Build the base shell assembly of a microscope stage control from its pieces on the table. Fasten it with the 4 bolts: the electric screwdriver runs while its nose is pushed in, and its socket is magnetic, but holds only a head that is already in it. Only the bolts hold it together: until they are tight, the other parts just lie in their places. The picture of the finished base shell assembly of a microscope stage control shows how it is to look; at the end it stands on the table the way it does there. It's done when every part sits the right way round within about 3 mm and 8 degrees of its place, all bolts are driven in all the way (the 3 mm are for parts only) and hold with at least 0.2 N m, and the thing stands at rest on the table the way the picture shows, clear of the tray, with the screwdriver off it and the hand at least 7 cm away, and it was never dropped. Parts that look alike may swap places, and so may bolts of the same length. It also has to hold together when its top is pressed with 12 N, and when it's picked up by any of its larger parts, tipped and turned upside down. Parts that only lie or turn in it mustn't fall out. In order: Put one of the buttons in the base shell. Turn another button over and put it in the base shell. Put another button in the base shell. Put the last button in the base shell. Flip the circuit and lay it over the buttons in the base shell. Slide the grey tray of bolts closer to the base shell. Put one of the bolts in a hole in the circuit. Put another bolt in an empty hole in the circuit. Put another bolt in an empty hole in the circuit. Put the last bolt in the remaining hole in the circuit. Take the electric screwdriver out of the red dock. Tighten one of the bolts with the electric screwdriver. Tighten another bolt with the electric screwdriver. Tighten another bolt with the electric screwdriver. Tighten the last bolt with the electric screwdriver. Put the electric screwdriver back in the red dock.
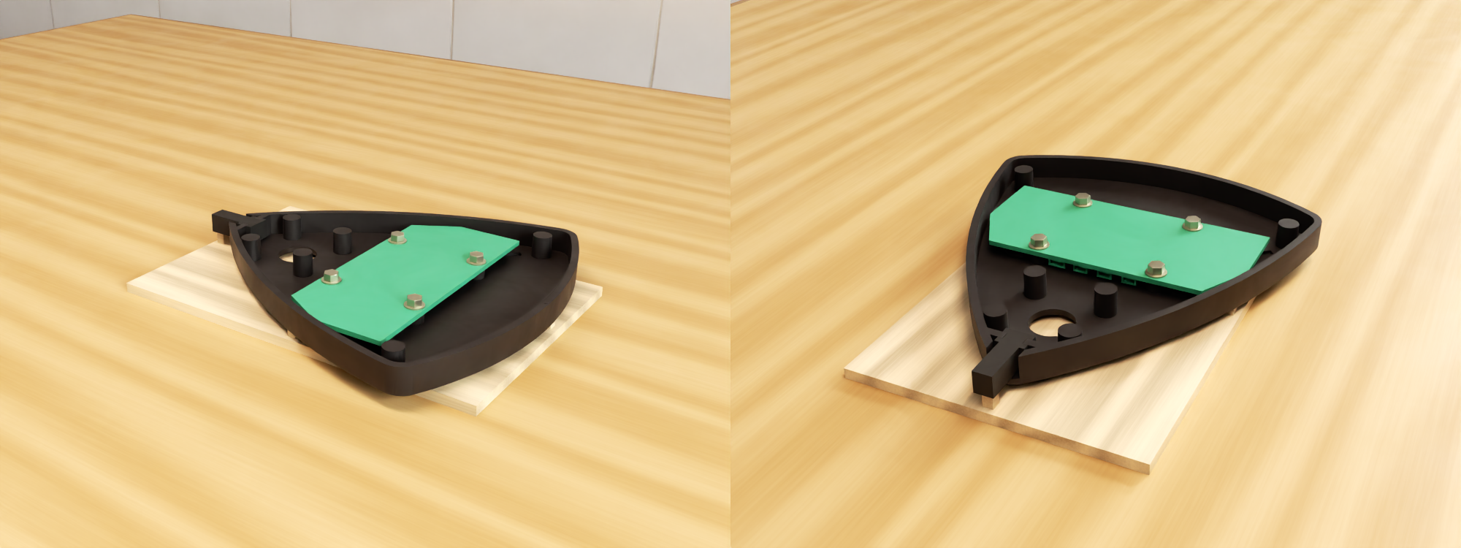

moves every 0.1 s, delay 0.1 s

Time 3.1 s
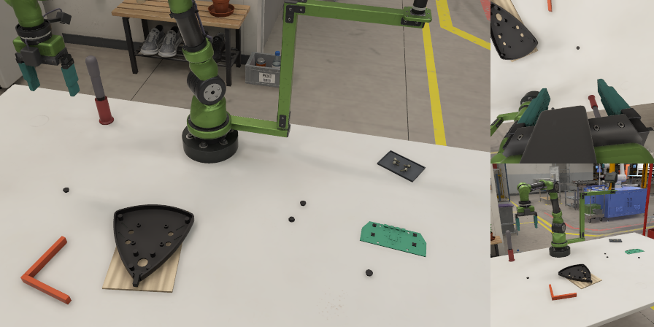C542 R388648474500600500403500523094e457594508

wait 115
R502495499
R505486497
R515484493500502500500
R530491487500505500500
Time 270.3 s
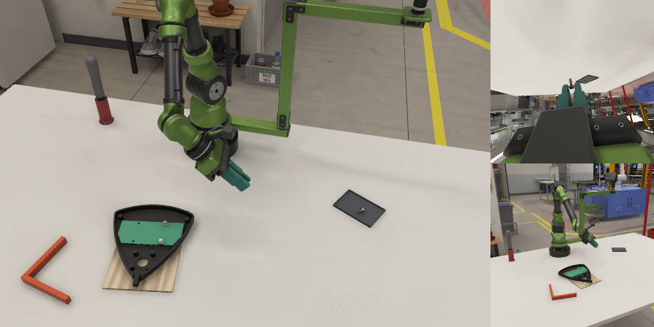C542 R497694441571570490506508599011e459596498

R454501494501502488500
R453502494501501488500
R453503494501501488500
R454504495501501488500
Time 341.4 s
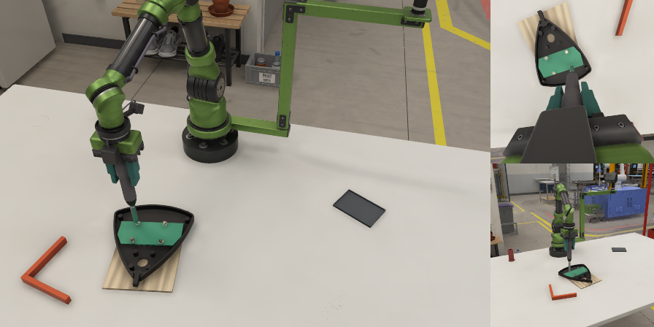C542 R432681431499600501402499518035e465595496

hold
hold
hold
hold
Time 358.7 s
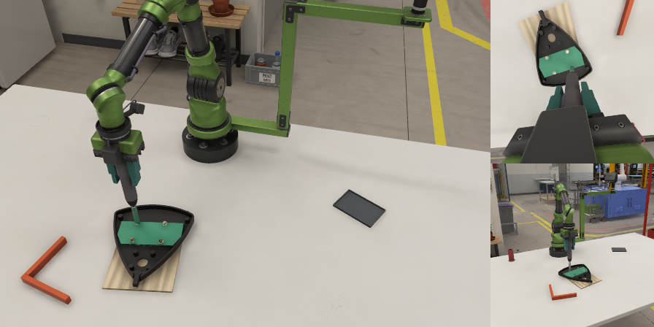C542 R433681431500600500402500518035e465595496

hold
R500504502
R500502502
R500501502
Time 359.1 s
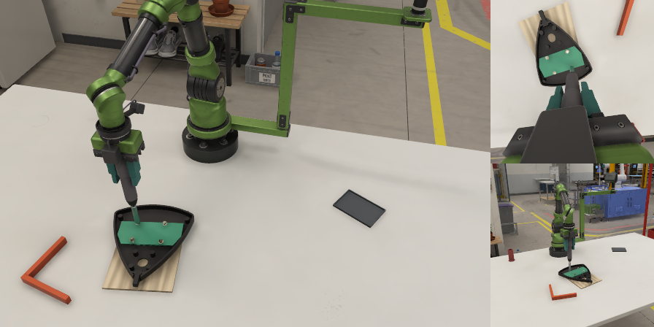C542 R433681431500600500402500518035e465595496

R500501502
R500501502
hold
hold
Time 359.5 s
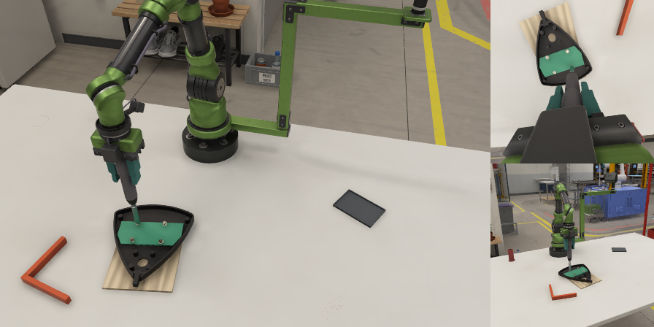C542 R433680431500600500402500518035e465595497

hold
hold
hold
hold
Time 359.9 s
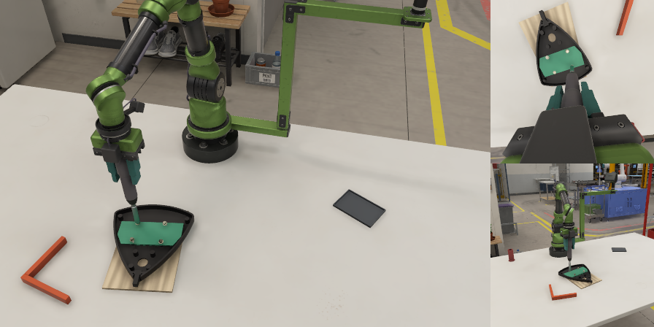C542 R433680431500600500402500518035e465595497

hold
hold
hold
hold
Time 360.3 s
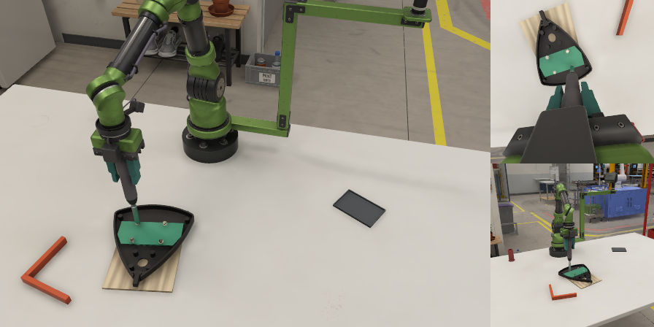C542 R433680431500600500402500518035e465595497

hold
hold
hold
hold
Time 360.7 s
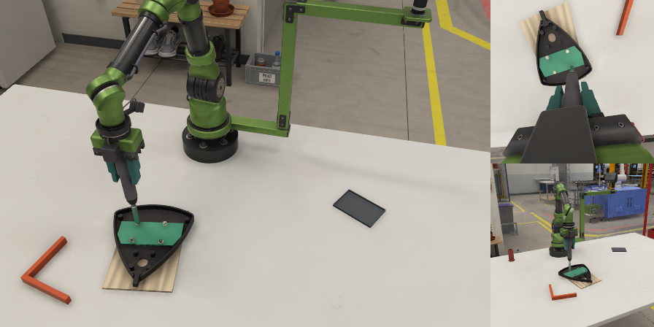C542 R433680431500600500402500518035e465595497

hold
hold
hold
hold
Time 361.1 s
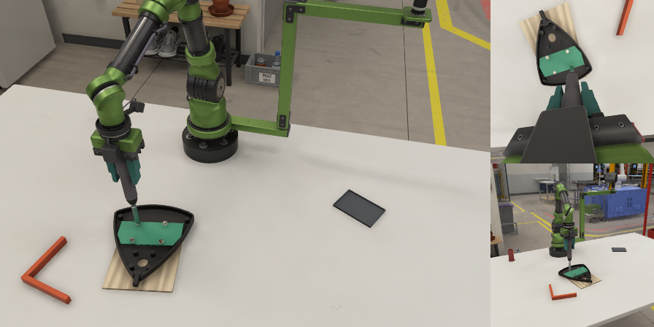C542 R433680431500600500402500518035e465595497

hold
hold
hold
hold
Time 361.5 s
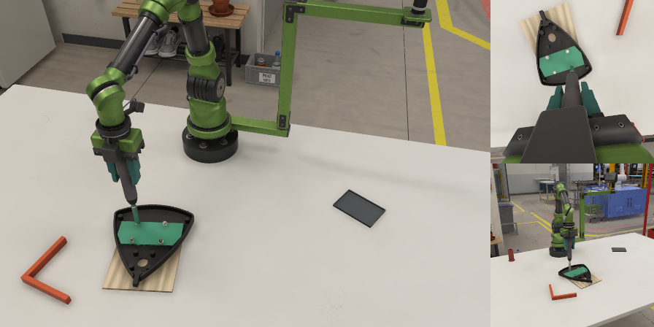C542 R433680431500600500402500518035e465595497

hold
hold
hold
hold
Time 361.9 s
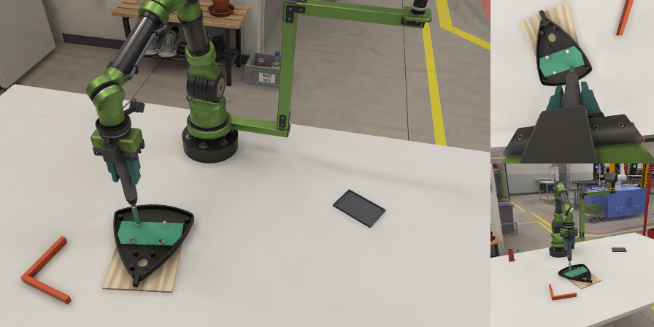C542 R433680431500600500402500518035e465595497

hold
hold
hold
hold
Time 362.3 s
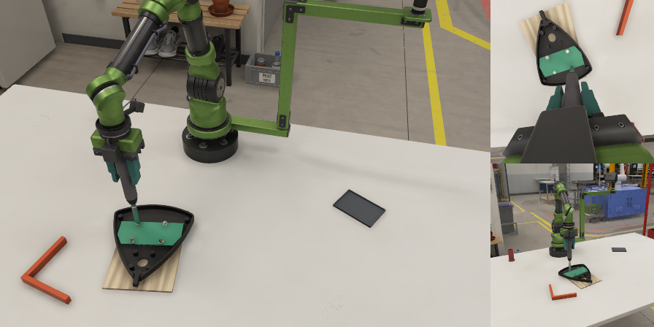C542 R433680431500600500402500518035e465595497

hold
hold
hold
hold
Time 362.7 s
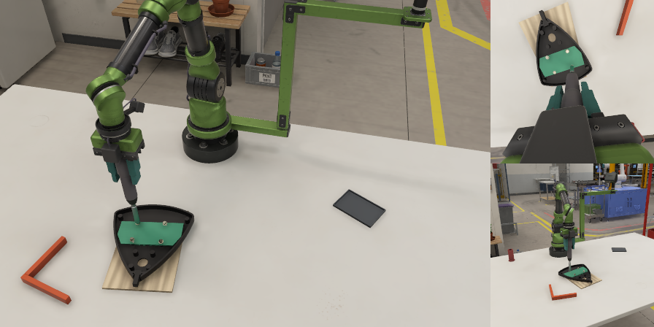C542 R433680431500600500402500518035e465595497

hold
hold
hold
hold
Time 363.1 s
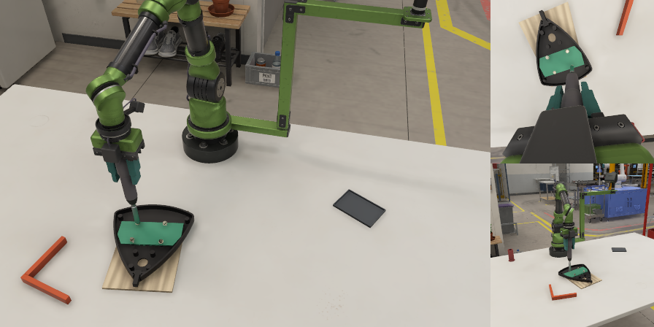C542 R433680431500600500402500518035e465595497

hold
hold
hold
hold
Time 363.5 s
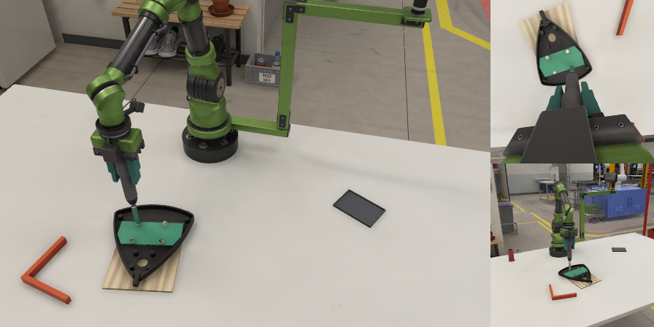C542 R433680431500600500402500518035e465595497

hold
hold
hold
hold
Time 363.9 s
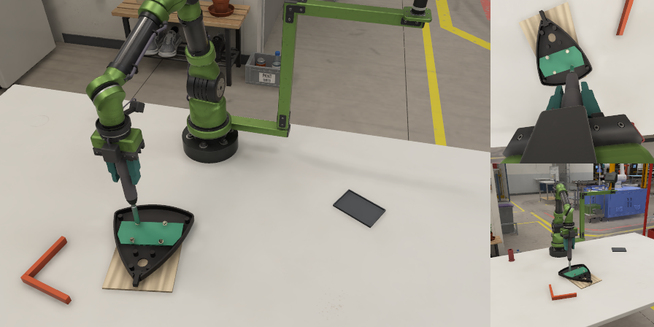C542 R433680431500600500402500518035e465595497

hold
hold
R499502503
hold
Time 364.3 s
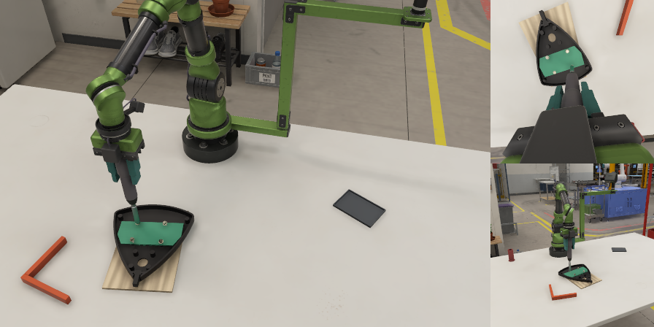C542 R433680431500600500402500518035e465595497

hold
hold
hold
hold
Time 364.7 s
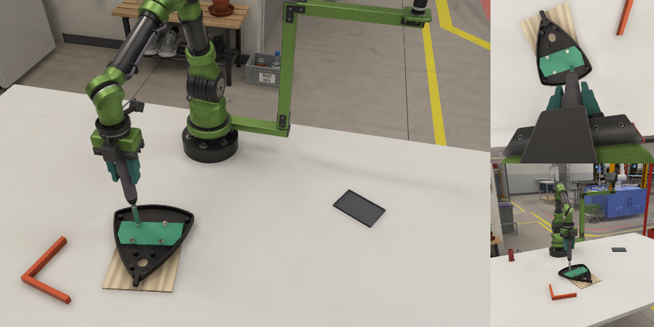C542 R433680432500600499402500518035e465595497

hold
hold
hold
hold
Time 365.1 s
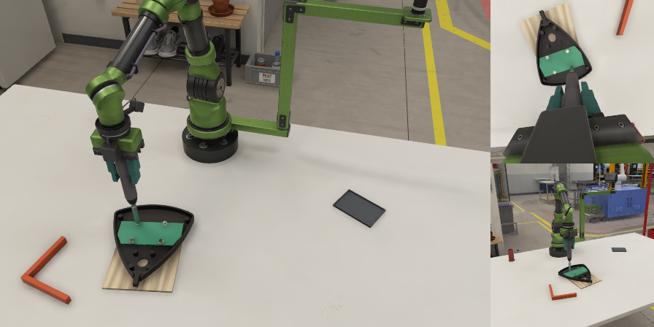C542 R433680432500600499402500518035e465595497

hold
hold
hold
hold
hold
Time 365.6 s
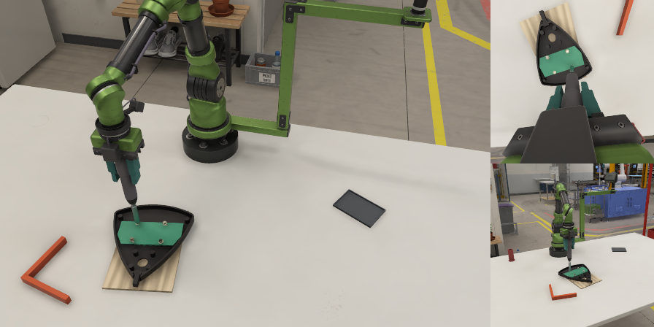C542 R433680432500600499402500518035e465595497

R499502503
hold
hold
hold
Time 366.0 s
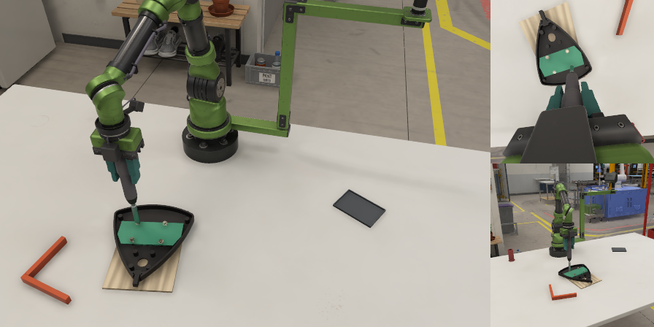C542 R432680432500600499402500518035e465595497

hold
hold
hold
hold
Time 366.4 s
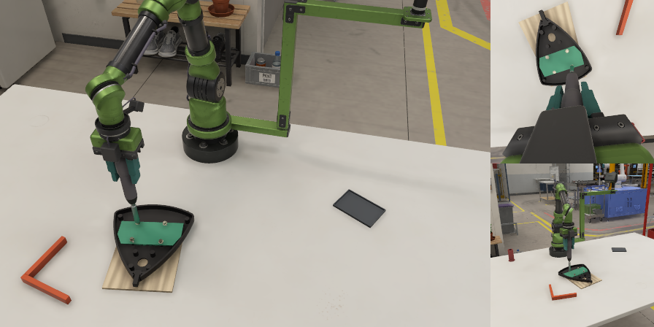C542 R432680432500600499402500518035e465595497

hold
hold
hold
hold
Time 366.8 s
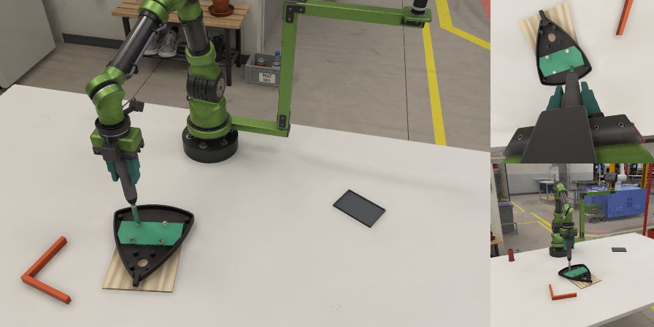C542 R432680432500600499402500518035e465595497

hold
hold
hold
hold
